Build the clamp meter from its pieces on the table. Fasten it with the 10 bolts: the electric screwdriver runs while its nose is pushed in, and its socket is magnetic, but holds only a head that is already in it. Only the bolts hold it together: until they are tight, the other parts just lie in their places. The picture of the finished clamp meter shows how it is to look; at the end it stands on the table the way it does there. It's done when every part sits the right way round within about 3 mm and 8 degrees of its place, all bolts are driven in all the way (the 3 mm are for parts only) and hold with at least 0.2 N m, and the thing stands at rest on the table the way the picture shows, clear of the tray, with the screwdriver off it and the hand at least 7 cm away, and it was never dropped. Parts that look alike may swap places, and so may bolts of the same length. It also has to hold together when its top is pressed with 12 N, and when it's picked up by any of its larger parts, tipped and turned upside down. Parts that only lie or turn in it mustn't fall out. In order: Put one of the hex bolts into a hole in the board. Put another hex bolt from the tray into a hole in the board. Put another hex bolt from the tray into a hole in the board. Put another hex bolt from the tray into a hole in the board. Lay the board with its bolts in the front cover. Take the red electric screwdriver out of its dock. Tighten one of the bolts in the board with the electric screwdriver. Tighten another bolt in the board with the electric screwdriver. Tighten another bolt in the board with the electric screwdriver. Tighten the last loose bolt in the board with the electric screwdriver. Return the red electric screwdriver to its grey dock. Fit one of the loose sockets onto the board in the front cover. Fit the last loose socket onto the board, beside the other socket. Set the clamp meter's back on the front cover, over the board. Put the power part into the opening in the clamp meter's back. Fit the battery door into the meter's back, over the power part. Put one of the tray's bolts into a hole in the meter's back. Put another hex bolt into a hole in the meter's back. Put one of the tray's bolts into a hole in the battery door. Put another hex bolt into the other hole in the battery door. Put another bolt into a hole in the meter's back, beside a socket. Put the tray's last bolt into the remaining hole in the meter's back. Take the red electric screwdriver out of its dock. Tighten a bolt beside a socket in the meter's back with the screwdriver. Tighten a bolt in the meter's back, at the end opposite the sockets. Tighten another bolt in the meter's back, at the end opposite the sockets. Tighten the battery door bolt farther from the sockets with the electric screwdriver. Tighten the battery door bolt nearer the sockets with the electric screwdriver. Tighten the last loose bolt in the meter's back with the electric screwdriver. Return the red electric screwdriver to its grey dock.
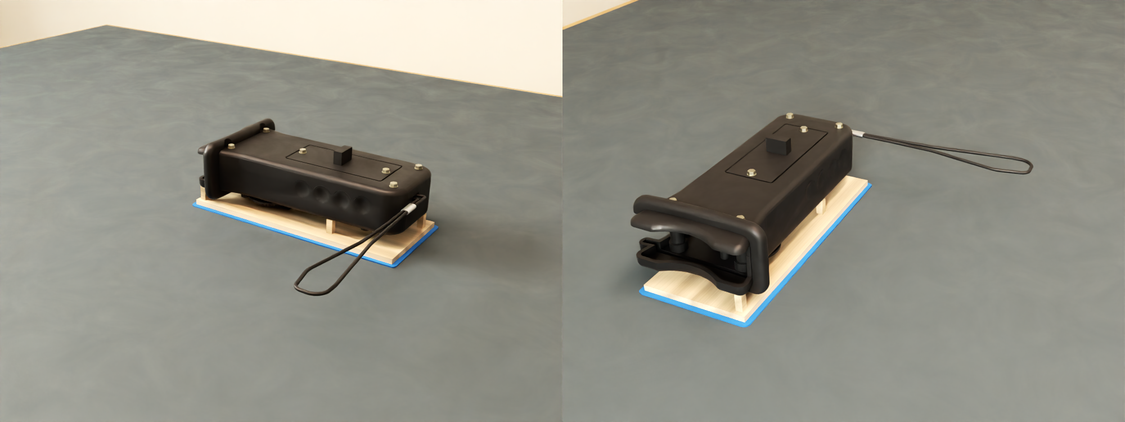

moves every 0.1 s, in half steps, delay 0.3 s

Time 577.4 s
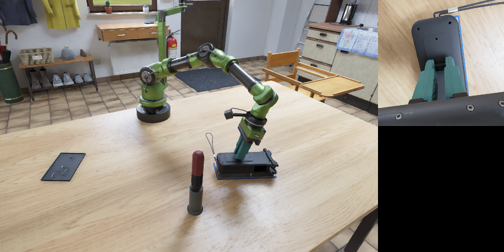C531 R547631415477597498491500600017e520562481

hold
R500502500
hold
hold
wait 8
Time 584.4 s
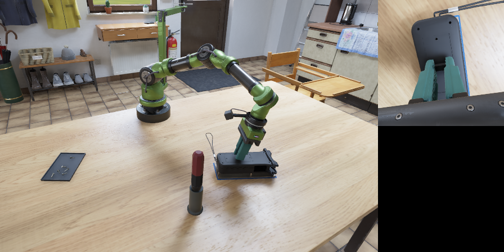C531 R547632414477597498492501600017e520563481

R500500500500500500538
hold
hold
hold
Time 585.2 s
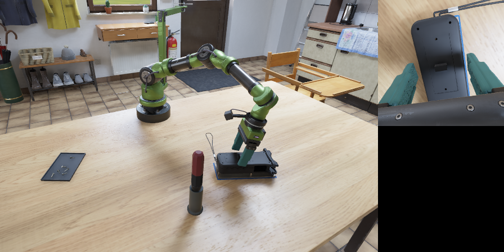C531 R547632414477597498492501600082e520563481

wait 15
R502500500502500498500
R506502501501500492500
R508502501502500486500
R512500502503500481500
R514502502503500477500
R514506502503498477500
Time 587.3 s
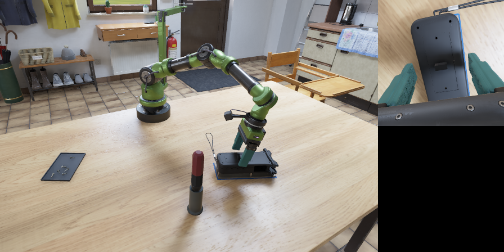C531 R547632415481598498492500600082e519561481

R512512502503498481500
R506520501502500490500
R502524500
R500526500
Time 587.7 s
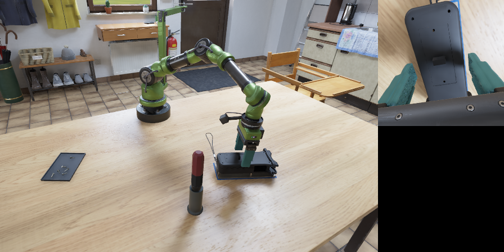C531 R550633415495600500492500600082e517557481

R500522500
hold
hold
R500500500500500500460
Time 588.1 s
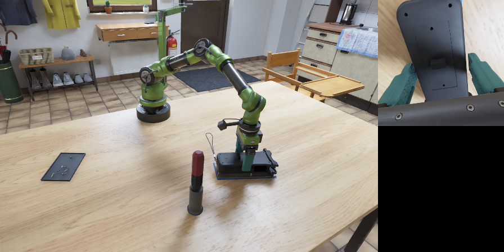C531 R551638415500600501491499600082e517558480

R500500500500500500460
R500500500500500500460
hold
R500500500500500500460
R501500504500500500490
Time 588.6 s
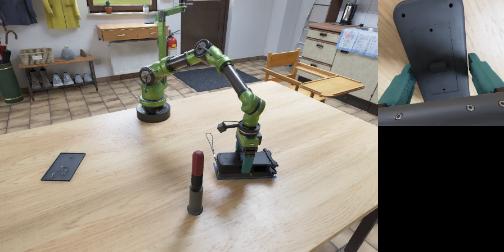C531 R551639415500600501492499600077e517559480

R501500504502500500490
R501500504502500500490
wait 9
R501500504500500500514
R501500504500500500509
hold
hold
hold
hold
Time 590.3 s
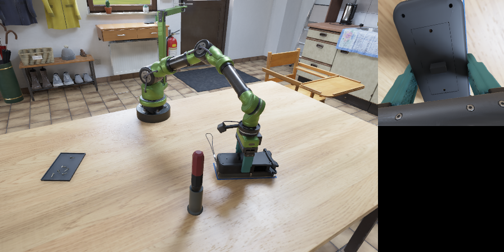C531 R551639414500600501491499600073e517559480

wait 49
R500490500
R500476500500500500460
R494460499500502500460e495486509
R486448502500506500460
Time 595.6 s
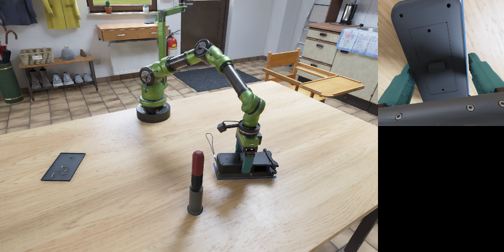C531 R551639415500600501491499600082e517558481

R466446505500520500460
R437452510502538500460
R419458513502548500464
R413462516500552500500
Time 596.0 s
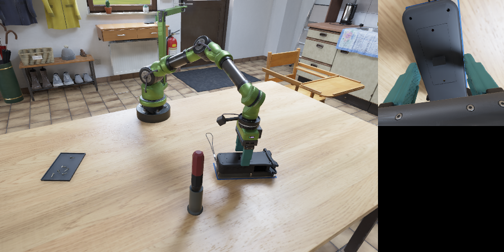C531 R549631415500600501494499600062e516555482

R411464516500552500500e475456534
R409464516500552502500
R409464514500552502500
R411464512500550502500
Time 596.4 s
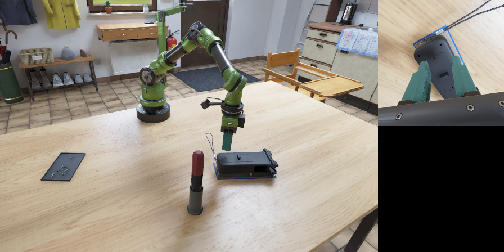C531 R533622418501600501527499596028e510543489

R411466514502550502500e475474520
R411466516502550500500
R412466518500548500500
R412468520500548502500
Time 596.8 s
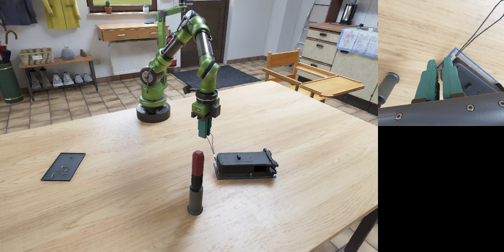C531 R513614421501600500562499579012e504535495

R412468520502548502500e478482518
R410466522502548502500
R411466524500546502500
R411466524500546500500e478486516
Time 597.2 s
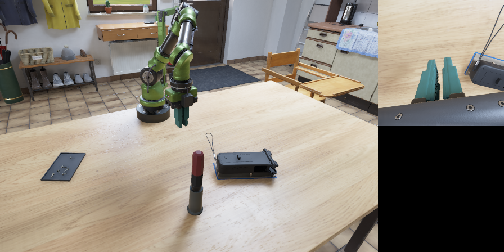C531 R494606425502600500587498550012e497529500

R411466526500546500500
R413464528500546502500
R421468529502542502500
R433474527502536500500
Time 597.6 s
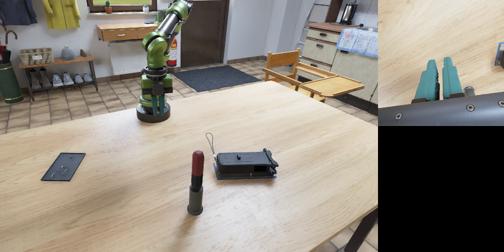C531 R474599430502600500599498516012e491525503

R445480523500530500500e500500500
R458486517500522502500
R475492510500512502500
R490496504500506500500
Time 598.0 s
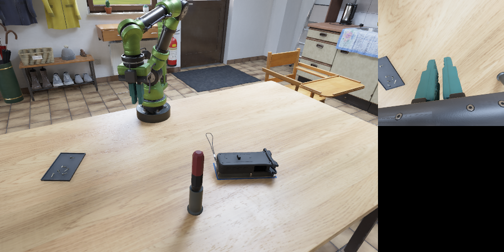C531 R456592436502600500599498483012e488523506

hold
hold
hold
hold
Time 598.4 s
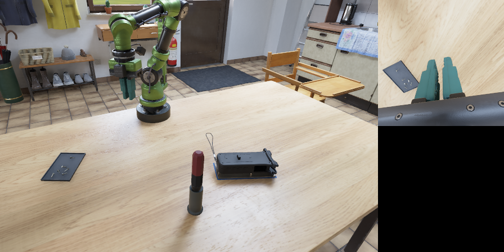C531 R450590439502600500596498472012e488523505

hold
R502498502
R502492502498498500500e492494511
R503488504e481490521
R503486504496500501500e476488526
R503484504496500501500e472488531
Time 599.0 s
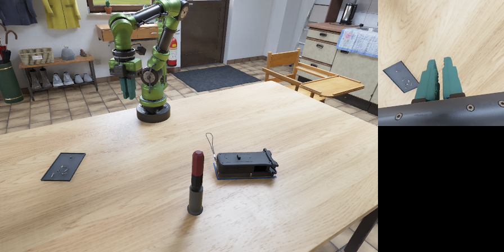C531 R451589439502600500596498472012e488523506

R501486506496500501500e464486530
R499490504e458486527
R498494502e455488521
R498500498e452488514
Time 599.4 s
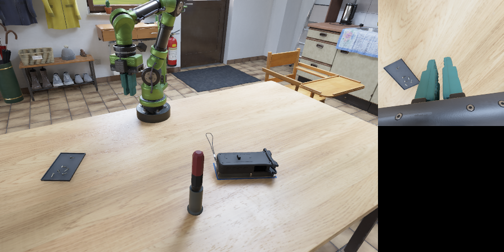C531 R451586440501600497596498473012e483521511

R497506496e453490507
R497510496502500500500e456492501
R499514496504502499500
R499516494e468496491
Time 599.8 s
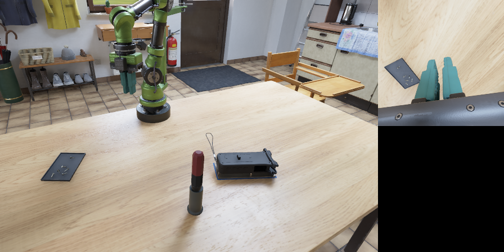C531 R451585440501600496596498473012e473518516

R499514494504500501500
R502512498
R500508498
hold
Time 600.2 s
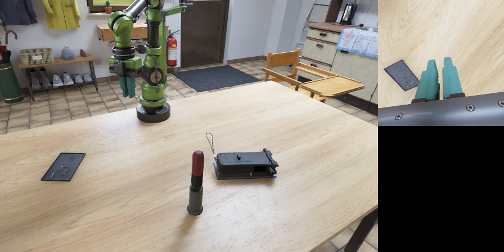C531 R450589439501600499596498472012e465517515

hold
hold
hold
hold
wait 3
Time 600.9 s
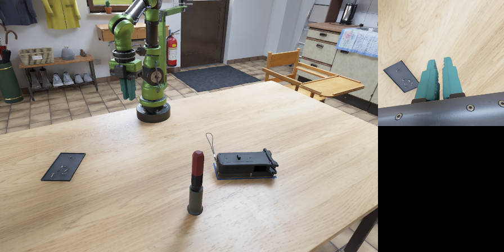C531 R450590438501600500596499472012e463516513

R498502498500500502500
R489508494499502508500
R475516486497504517500
R460526476494508527500
R446534468493512535500
R435540462488514540500
R426544455483514543500e441510459
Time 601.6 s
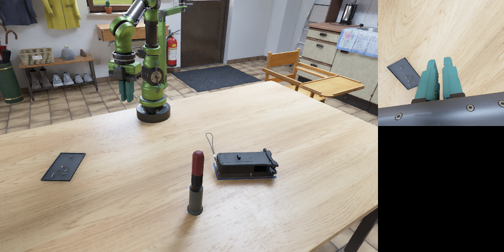C531 R448592437494600499595505471012e461516512

R424548453480512542500
R426552453477512536500e427522447
R430550452476512528500e427528447
R430546452475510520500e430534452
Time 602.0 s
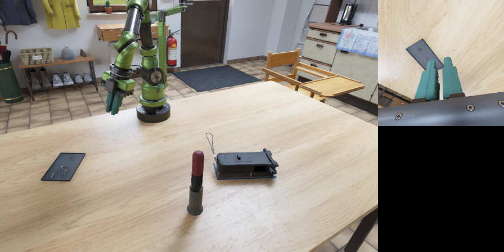C531 R434601429465593493587530460012e451518504

R430546454475508510500
R428548455474508502500
R428548455474510492500
R433550458475510484500
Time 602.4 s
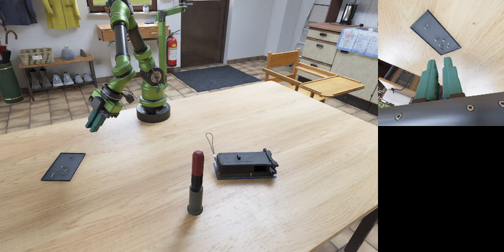C531 R418612418445581483575540447012e435524493

R435552458474510476500
R441554459473510472500
R455554471480508475500
R473552484487504482500
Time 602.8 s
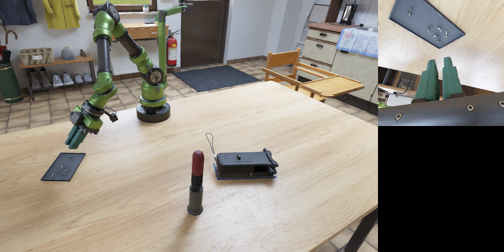C531 R403623408447580471572525435012e423531487

R487546492e465536495
R495536497498502498500e471532494
R498520500
hold
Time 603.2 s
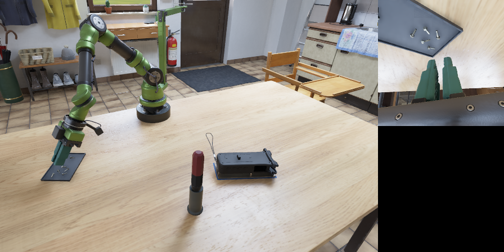C531 R394635401460583462571501429012e410541486

hold
hold
hold
hold
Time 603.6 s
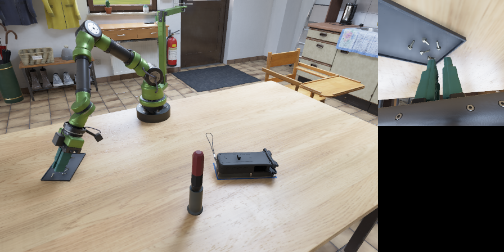C531 R393640401461583461570500429012e406546485

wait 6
R500502500
R500514498
R502526498500502500500
R502526498
R500520500
R500512500
hold
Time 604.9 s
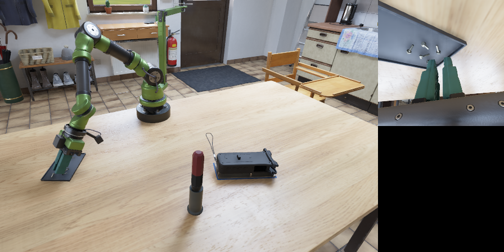C531 R393643401460583462570500428012e406547484

hold
R500500500500500500488
hold
hold
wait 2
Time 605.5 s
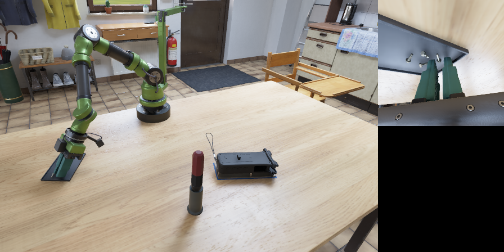C531 R393645401460583462569500428012e405549483

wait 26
R500490500
R498474502500502500500
R495470509503516504500
R488480516508534511500e517496479
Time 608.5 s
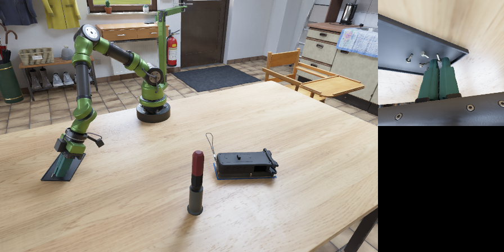C531 R393645401460583462569500428006e405549483

R485488521511550517500e518512459
R484494527511562519500e514526449
R485496533509566521500e510538448
R487498532507566519500e504546451
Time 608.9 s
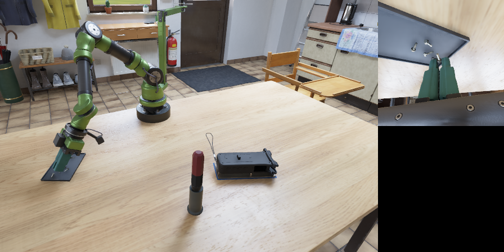C531 R392640402452583470559505420006e408546482

R487496532503564518500e501548457
R487496532499564518500e496550464
R491498530495562517500e494550473
R494500527492560513500e493546479
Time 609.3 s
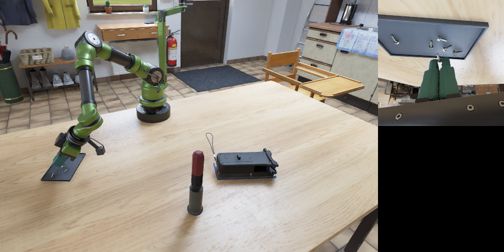C531 R389639409434575503514516402006e410554471

R494500527489560508500
R494500527487558506500
R498500525486558504500
R498502525484558501500
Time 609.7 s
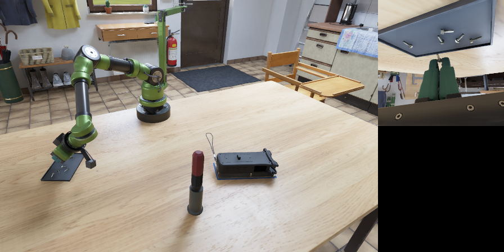C531 R387638415434568533466512407006e408565465

R499502522481560497500
R499502520481560493500
R501502520482558491500
R501502518484554490500
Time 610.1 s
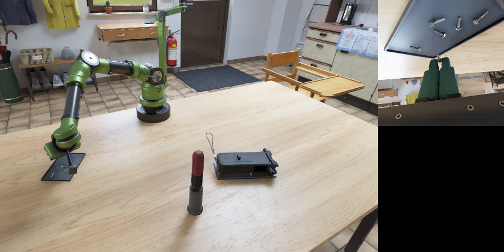C531 R386639422455572553424500435006e407569464

R502510512487542492500
R501522508491526495500
R499526506495512497500
R500524502
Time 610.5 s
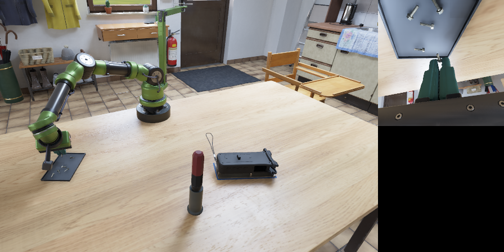C531 R386639425481580556405499469006e402571467

R500518500500500500500
R500512500
R500508500
hold
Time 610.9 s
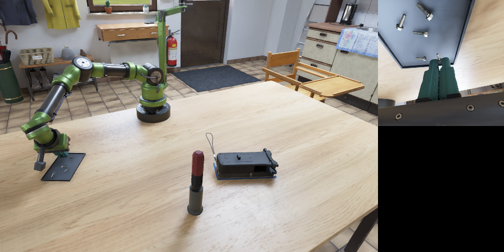C531 R387644426491583555402501481006e399575470

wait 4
R500502500500500500514
R500502500500500500506
hold
hold
hold
R496502501
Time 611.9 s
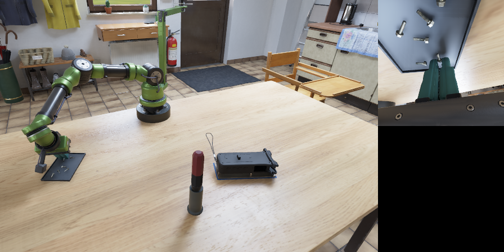C531 R387645426490583555402501482006e399576469

hold
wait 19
R500496500500498500500
R500482500500494502500
R498476500503482504500
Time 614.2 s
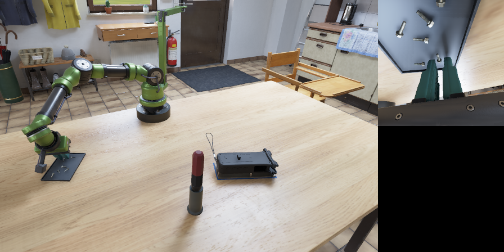C531 R387645426490583555402501481012e399576469

R494486503503466504500
R492494501505452505500
R490496500506442509500
R490496500506438511500
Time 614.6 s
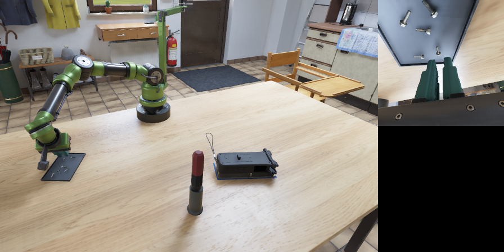C531 R386642426483582554404499471012e400574470

R490496498506438511500
R489496496506438511500
R491496497508438511500e490480528
R493496497507438509500
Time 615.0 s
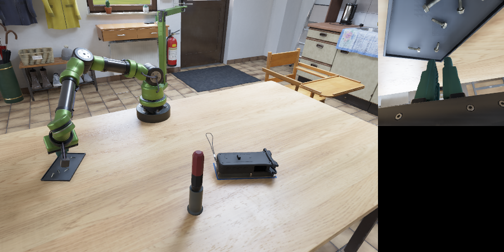C531 R384641426456578544426495433012e400568473

R493498495507438509500
R495496493506440511500
R497496494506440509500
R497496494507440507500
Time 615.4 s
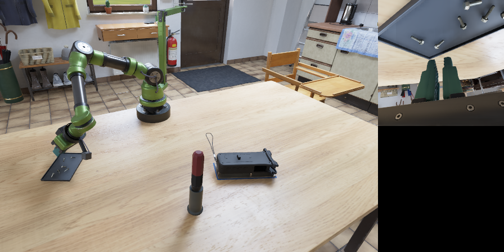C531 R382641426434572520466495406012e398563478

R499498492507440507500
R501498492505440507500
R501498494505440507500
R501500494505440505500
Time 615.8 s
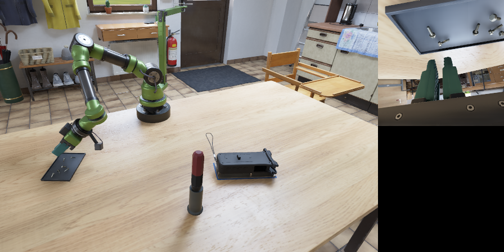C531 R381640424427567490513499401012e396558487

R503500493503440504500
R505498493502440502500
R507498495502438502500
R508498497502436500500
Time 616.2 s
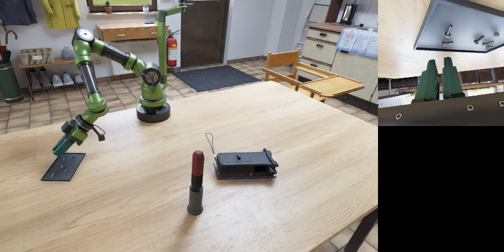C531 R381640423436565460556504417012e393555500

R512498498502434498500
R512500498499436496500e500510567
R512500500499436496500e505502542
R512500500499438494500
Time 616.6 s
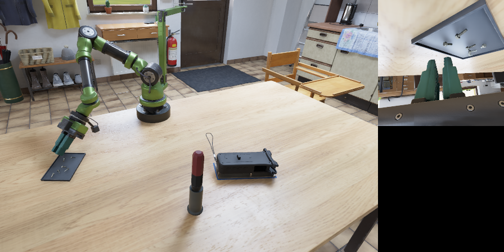C531 R383639422461566435588505453012e391556518

R512496500497444494500
R510496500497452494500
R509498503497464494500
R507498503499476496500
